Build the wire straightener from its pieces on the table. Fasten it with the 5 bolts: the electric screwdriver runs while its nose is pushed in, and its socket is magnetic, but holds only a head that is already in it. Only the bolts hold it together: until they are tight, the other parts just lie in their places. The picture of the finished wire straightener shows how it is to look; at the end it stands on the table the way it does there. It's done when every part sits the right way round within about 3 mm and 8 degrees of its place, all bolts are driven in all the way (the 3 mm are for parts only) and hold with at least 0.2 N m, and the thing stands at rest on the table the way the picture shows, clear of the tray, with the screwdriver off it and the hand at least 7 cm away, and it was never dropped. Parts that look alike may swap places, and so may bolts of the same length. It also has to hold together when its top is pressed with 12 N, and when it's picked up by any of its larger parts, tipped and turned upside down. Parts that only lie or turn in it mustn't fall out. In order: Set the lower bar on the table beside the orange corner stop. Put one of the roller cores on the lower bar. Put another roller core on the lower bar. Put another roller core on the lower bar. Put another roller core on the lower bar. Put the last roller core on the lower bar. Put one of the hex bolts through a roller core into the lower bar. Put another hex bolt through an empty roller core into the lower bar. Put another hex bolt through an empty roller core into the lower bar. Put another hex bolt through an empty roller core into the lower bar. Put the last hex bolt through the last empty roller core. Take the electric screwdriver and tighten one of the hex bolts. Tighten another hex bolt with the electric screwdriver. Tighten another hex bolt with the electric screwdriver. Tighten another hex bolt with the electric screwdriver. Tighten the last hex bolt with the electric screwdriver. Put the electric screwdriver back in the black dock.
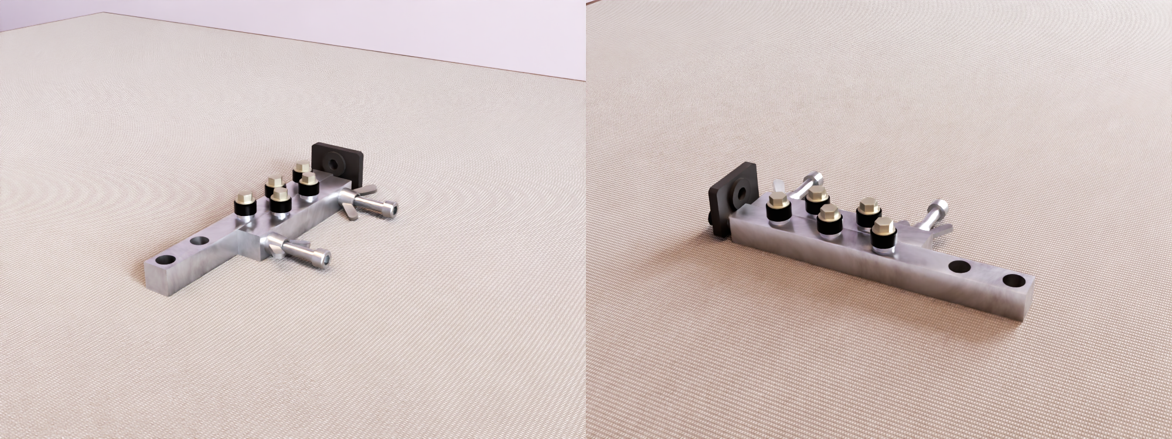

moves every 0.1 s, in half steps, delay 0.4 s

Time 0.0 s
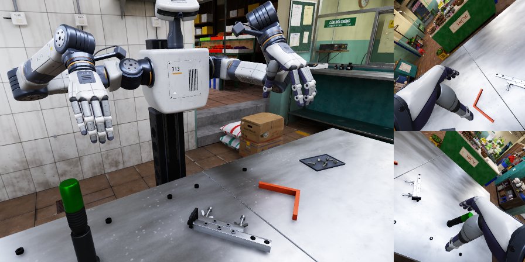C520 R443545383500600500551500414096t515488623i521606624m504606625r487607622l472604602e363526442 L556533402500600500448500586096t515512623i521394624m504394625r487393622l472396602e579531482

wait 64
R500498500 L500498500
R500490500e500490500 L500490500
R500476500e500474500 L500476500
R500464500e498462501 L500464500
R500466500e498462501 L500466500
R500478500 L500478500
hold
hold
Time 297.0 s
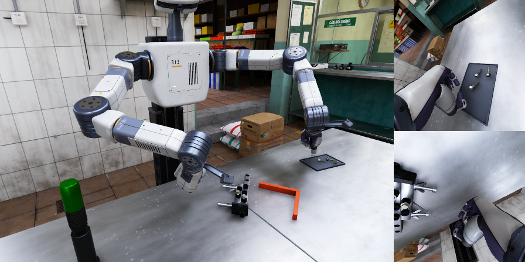C520 R501600416529537588444581484001t518535606i518559608m507543574r490540566l479539560e426546412 L621610471500600500459500409007t517469606i518437608m506457574r490459565l479461559e606519516

L501520497
L500510500
hold
hold
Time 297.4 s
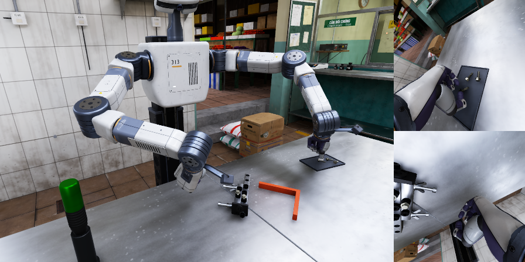C520 R501600416529538588444581484001t518535606i518559608m507543574r490540566l479539560e426546412 L626615469500600501461501408007t517469606i518437608m506457574r490459565l479461559e604523513

L500500500
hold
L500502500
L500504500
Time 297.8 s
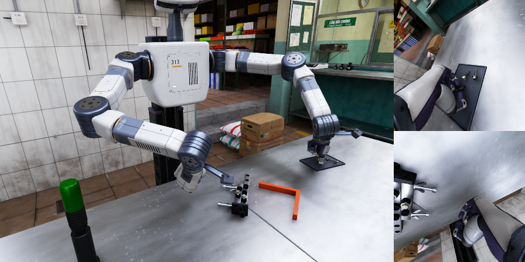C520 R501600416529537588444581484001t518535606i518559608m507543574r490540566l479539560e426546412 L626617469500600500461500408007t517469606i518437608m506457574r490459565l479461559e604524512

L500506500
L498506501
L498506501
L498506501
L500506500
L500500500
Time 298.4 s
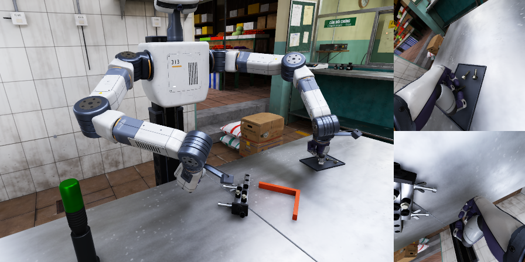C520 R501600416529537588444581484001t518535606i518559608m507543574r490540566l479539560e426546412 L626618469500600500461500408007t517469606i518437608m506457574r490459565l479461559e604525512

hold
hold
hold
hold
hold
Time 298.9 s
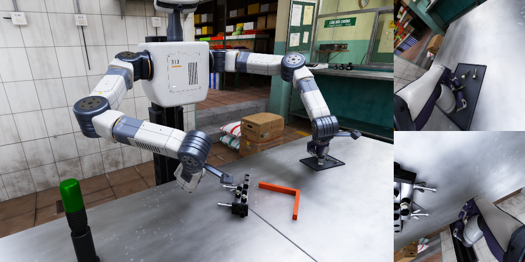C520 R501600416530537588444581484001t518535606i518559608m507543574r490540566l479539560e426546412 L626618469501600500461501408007t517469606i518437608m506457574r490459565l479461559e604525512

Li500501500
L499500498t500497499i500503499m500500499r500500499l500500499
Lt501495498i501505498m500500497r500500497l501500497
Lt501494498i501506498
Lm500500497r500500497l501499497
Lt500497499i500503499m500500497r500500497l500500498
Lt500498499i500503499m500500497l500500498
Lt500498500m500500497r500500497l500500498
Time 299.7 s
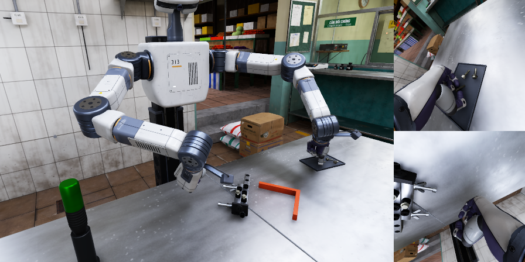C520 R501600416529537588444581484001t518535606i518559608m507543574r490540566l479539560e426546412 L626618469500600500461500408002t518465605i518440606m506457572r490459563l479461557e604525512

Lt500497500i500503500m500500497l500499498
Lm500500497r500499497l500499498
Lt500496499i500503499m500500497l500499498
Li501504499m500499498
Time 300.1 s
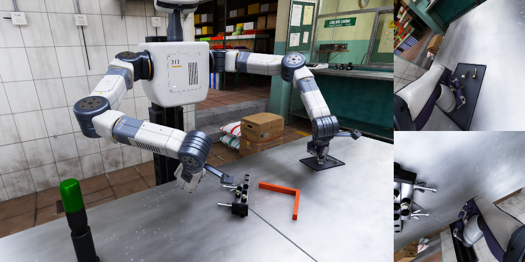C520 R501600416529537588444581484001t518535606i518559608m507543574r490540566l479539560e426546412 L626618469500600500461500408000t518462604i519444605m506457568r490459560l479461554e604525512

Lr500499499l500499499
Lt500496498m500498499
Li500505498r499499499
Lr499499499
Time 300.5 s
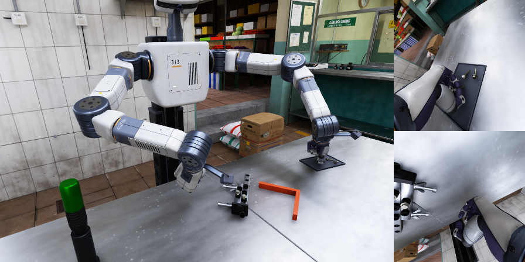C520 R501600416530537588444581484001t518535606i518559608m507543574r490540566l479539560e426546412 L626618469500600500461500408000t518461605i519445606m506457564r490459557l479459552e604525512

hold
Lt501495498
hold
hold
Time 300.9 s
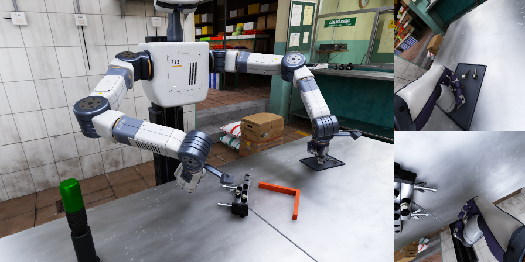C520 R501600416530537588444581484001t518535606i518559608m507543574r490540566l479539560e426546412 L626618469500600500461500408000t518461605i519445607m506455563r490458556l479459551e604525512

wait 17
Le502514508
Le505532518
Le506540524
Le504544523
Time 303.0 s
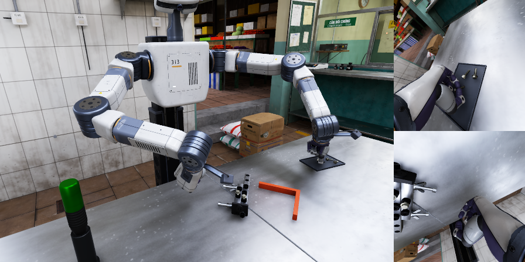C520 R501600416530537588444581484001t518535606i518559608m507543574r490540566l479539560e426546412 L626618469500600500461500408000t518461605i519445607m506455563r490457556l478459551e604525512

Li501505498e503544521
Le500544521
Le497544520
Le495544516
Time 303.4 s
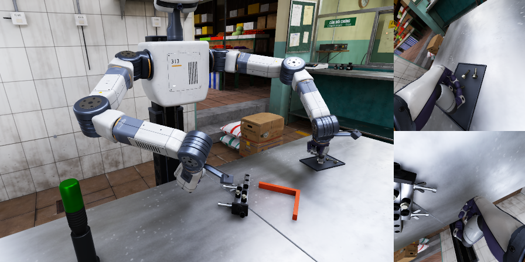C520 R501600417529537588444581484001t518535606i518559608m507543574r490540566l479539560e427546412 L626618469500600500461500408000t518460605i519445607m506455563r490457556l478459551e605532517

Le493544516
Le491544512
Le488542511
Li501505497e487544509
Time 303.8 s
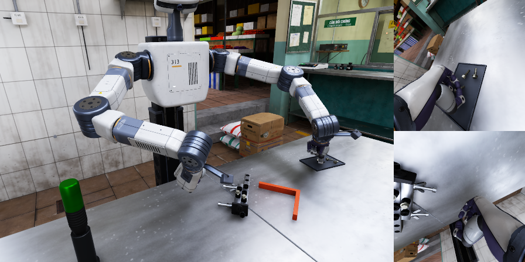C520 R501599416530537588444581484001t518535606i518559608m507543574r490540566l479539560e426546412 L626618469500600500461500408000t518461605i519445607m506455563r490457556l478459551e604541521

Le484544509
Le482544505
Le483534502
hold
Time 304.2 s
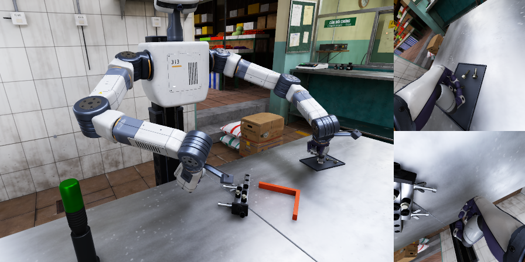C520 R501599416530537588444581484001t518535606i518559608m507543574r490540566l479539560e426546412 L626618469500600500461500408000t518461605i519445607m506455563r490457556l478459551e602550523

hold
hold
hold
hold
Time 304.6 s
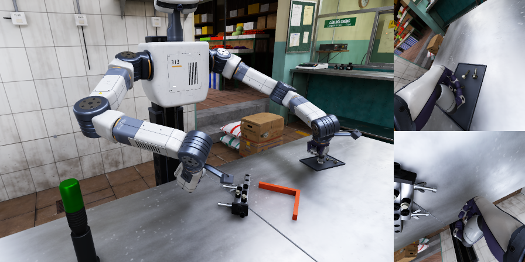C520 R501599416530537588444581484001t518535606i518559608m507543574r490540566l479539560e426546412 L626618469500600500461500408000t518461605i519445607m506455563r490457556l478459551e599557524

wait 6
L500490500i501504498
L500464500t501496499e519468505
L496444497492504507500e535442517
L486438492476512518500e539436542
L473444485466514530500e533446552
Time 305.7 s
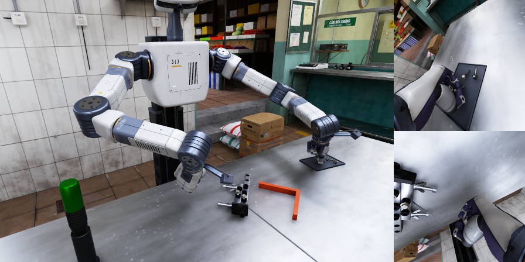C520 R501600416530537588444581484001t518535606i518559608m507543574r490540566l479539560e426546412 L626618469500600500461501408000t518461605i519445607m506455563r490457556l478459551e599556524

L464452476464510538500t500497498
L457464467464504543500
L450472459465498544500
L448478460470494544500
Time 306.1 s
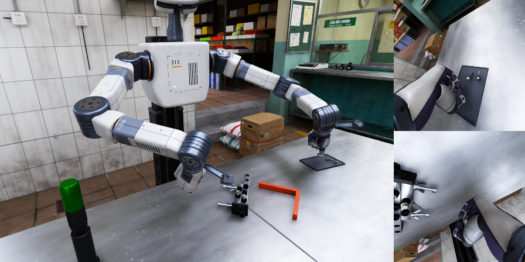C520 R501599416530537588444581484001t518535606i518559608m507543574r490540566l479539560e426546412 L624607467492599490457487411000t519461606i520445607m506455563r490457556l478459551e606545531

L446482461471490546500
L445486462473486547500
L444492460476486548500
L440496458479484548500
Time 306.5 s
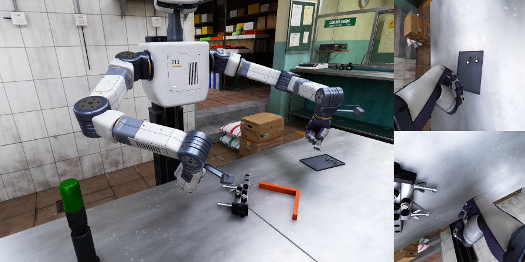C520 R501600416530537588444581484001t518535606i518559608m507543574r490540566l479539560e426546412 L613600459464587466464454419000t519461606i520445607m506455563r490457556l478459551e608544536

L436498458481480549500
L437498460485476547500
L437496460488474548500
L438496459491474546500
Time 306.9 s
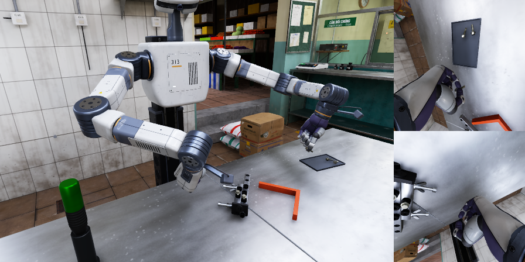C520 R501600416530537588444581484001t518535606i518559608m507543574r490540566l479539560e426546412 L600596450442563447492432428000t519461606i520445607m506455563r490457556l478459551e606550537

L435498453496472546500
L434498452499470544500
L431500454504468544500
L427502456506468545500
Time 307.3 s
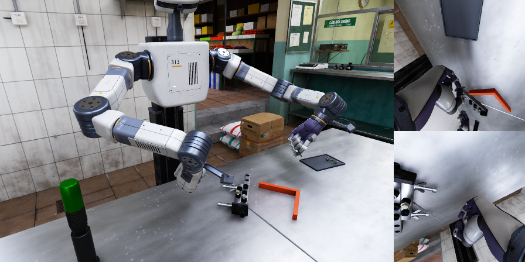C520 R501600416530537588444581484001t518535606i518559608m507543574r490540566l479539560e426546412 L586594441436535431529428437000t519461606i520445607m506455563r490457556l478459551e602558536

L423502456512466542500
L422502454517466539500
L420502450520466537500
L420504450525466532500
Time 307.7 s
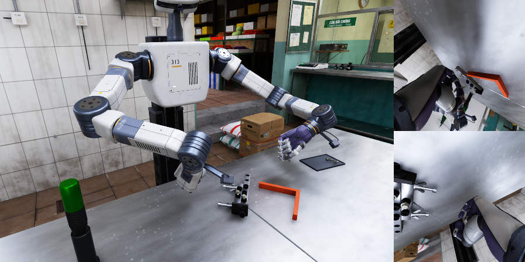C520 R501600416529537588444581484001t518535606i518559608m507543574r490540566l479539560e426546412 L572593430445516418563444447000t519461606i520445607m506455563r490457556l478459551e596567535

L419506449530466529500
L421508448534466525500
L427512451537468518500
L437516457536470512500
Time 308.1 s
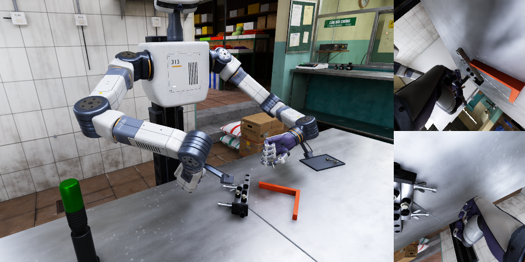C520 R501600416529537588444581484001t518535606i518559608m507543574r490540566l479539560e426546412 L556594419463515408587472460000t519461606i520445607m506455563r490457556l478459551e589574533

L450524464532476508500e502478453
L468532474523484504500
L488538486512492500500
L498532496
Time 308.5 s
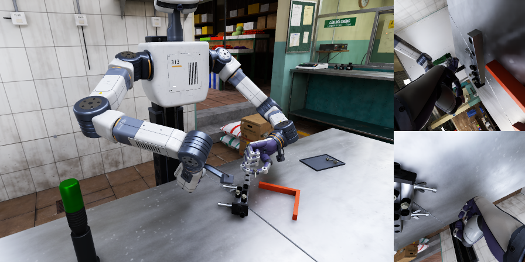C520 R501600416529537588444581484001t518535606i518559608m507543574r490540566l479539560e426546412 L541596408482534408598495479000t519461606i520445607m506455563r490457556l478459551e586574525

L500518500
hold
L498500501
hold
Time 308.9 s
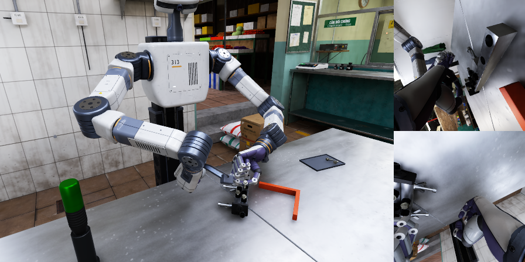C520 R501600416529537588444581484001t518535606i518559608m507543574r490540566l479539560e426546412 L535604404490546412599500489000t519461606i520445607m506455563r490457556l478459551e585574520

hold
hold
hold
hold
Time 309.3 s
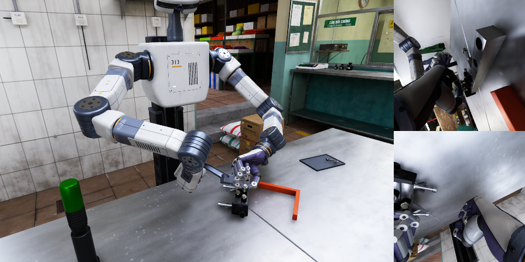C520 R501600416529537588444581484001t518535606i518559608m507543574r490540566l479539560e426546412 L535605404490546412599500489000t519461606i520445607m506455563r490457556l478459551e585574520

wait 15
Lt501497499
hold
hold
Lt500496498i500504498
hold
hold
hold
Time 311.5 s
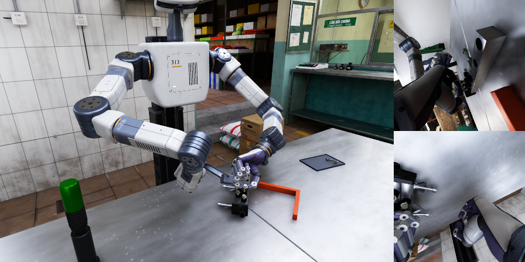C520 R501600416529537588444581484001t518535606i518559608m507543574r490540566l479539560e426546412 L535605404490546412599500489000t519461606i520446607m506455563r490457556l478459551e585574520

hold
hold
hold
hold
